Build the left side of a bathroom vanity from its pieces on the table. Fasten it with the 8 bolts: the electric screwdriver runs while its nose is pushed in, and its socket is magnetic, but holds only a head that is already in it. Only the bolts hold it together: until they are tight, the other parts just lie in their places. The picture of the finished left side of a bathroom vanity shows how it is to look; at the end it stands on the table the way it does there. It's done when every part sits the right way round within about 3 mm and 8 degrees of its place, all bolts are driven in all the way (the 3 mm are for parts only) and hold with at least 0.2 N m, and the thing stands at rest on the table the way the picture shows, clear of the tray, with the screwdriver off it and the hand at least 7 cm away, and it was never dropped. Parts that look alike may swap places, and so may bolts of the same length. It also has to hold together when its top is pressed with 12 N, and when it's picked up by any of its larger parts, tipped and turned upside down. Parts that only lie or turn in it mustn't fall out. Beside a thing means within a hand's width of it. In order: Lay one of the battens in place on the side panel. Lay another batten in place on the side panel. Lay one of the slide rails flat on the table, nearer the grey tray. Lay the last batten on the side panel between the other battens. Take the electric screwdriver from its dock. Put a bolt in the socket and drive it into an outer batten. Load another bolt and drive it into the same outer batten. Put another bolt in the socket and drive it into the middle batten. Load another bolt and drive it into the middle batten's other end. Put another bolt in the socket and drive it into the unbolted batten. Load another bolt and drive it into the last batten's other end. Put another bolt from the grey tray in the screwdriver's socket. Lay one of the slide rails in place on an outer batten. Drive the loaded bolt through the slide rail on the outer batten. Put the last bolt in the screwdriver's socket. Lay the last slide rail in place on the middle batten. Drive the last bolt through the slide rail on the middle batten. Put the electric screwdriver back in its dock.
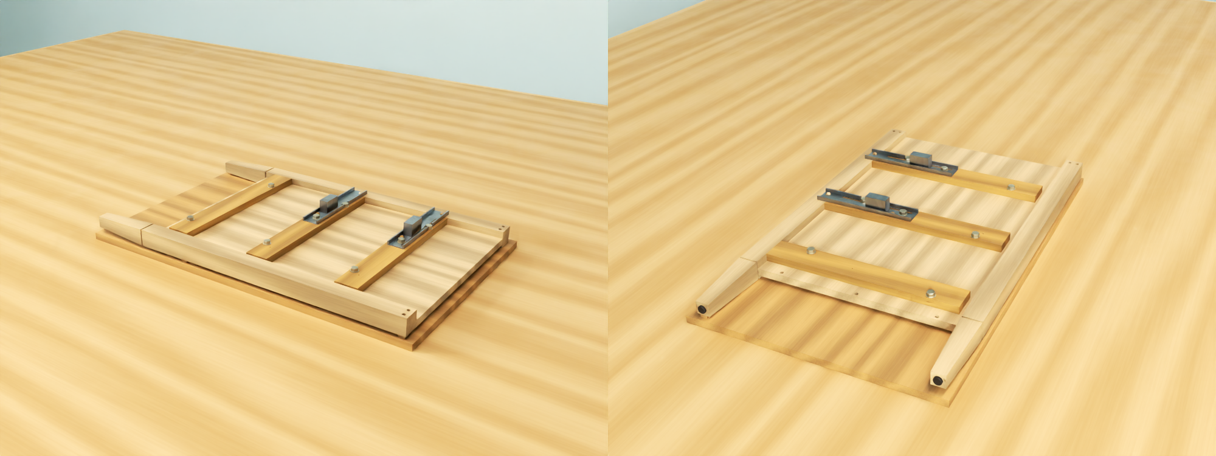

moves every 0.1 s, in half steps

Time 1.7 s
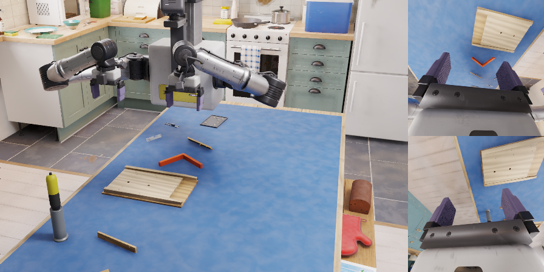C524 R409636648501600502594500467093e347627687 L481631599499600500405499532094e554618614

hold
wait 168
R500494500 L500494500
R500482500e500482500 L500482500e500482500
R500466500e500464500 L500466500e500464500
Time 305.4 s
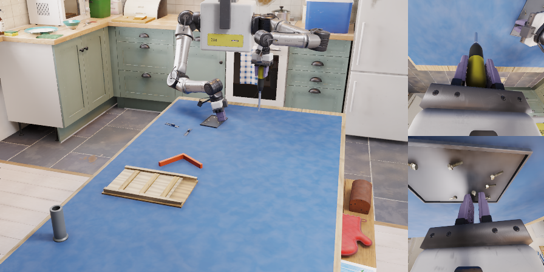C524 R525715787525597496521499598013e466683854 L570656777499600501411499546032e647616808

hold
hold
hold
hold
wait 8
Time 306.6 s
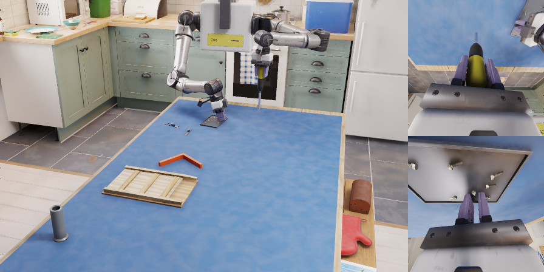C524 R525715787525597496521499598013e466683854 L570656777499600501411499546032e647616808

hold
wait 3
R500502500500500500487
hold
hold
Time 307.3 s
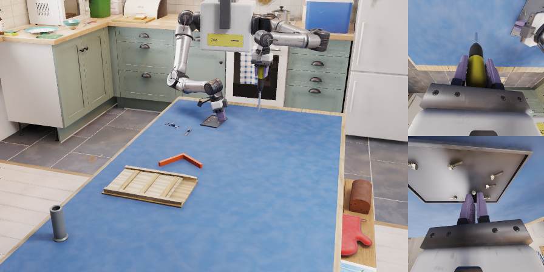C524 R525715787525597496521499598003e466683854 L570656777499600501411499546032e647616808

hold
hold
hold
R500496500
R500482500
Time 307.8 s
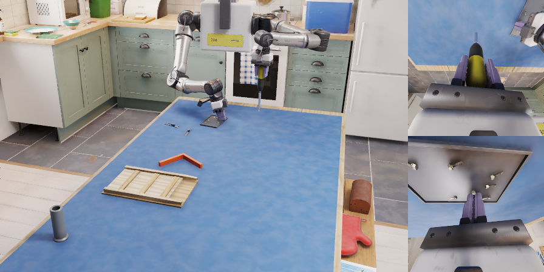C524 R525715787525597496521499598001e466683854 L570656777499600501411499546032e647616808

R496470500495494498500
R486472502485476496500
R477480503478462494500
R476486504472456495500
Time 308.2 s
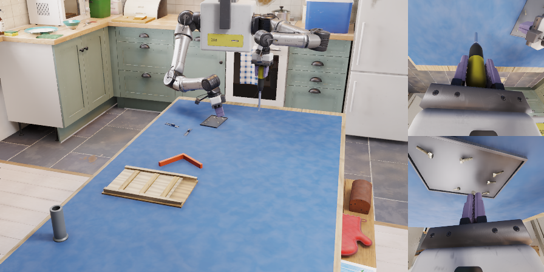C524 R523710787528596492509506599001e460682855 L570656777499600501411499546032e647616808

R476490504468454496500 L496498500
R475492507468452496500 L482498499
R474492505466452497500 L462498497
R473490503465454500500 L437498496
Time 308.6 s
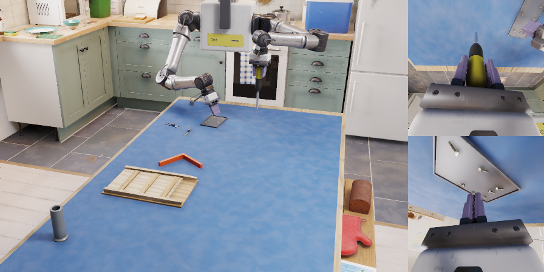C524 R517707788537591479471533590001e448681859 L566656777499600501411499546032e644616806

R474490505466456502500 L420500497
R474492505464456502500 L409500496
R471492504462456503500 L403500496500500500500
R471490504462458503500 L401498497e409494465
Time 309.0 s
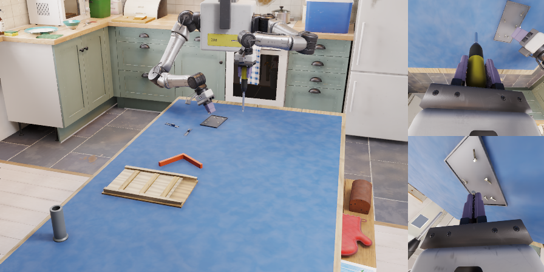C524 R511705789544584468443553563001e437679864 L547657776500600501411499546032e627617797

R474490505460460504500 L401498497
R474492505459460507500 L403498496
R474492505458460509500 L400500495500500500500
R474490505458462509500 L400498495
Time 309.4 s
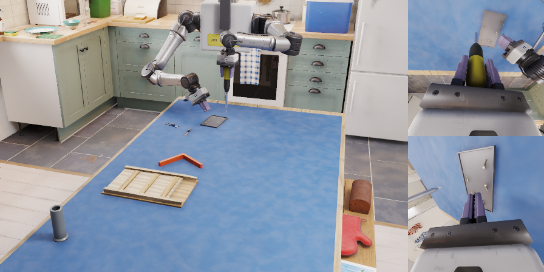C524 R505703790551575458427563524001e428676870 L525657775500600501411499546032e606617792

R473488503457464512500 L402498494
R473488503457466512500 L402500494e403492498
R474490505455466513500 L402500494
R474490505455466513500 L404498495
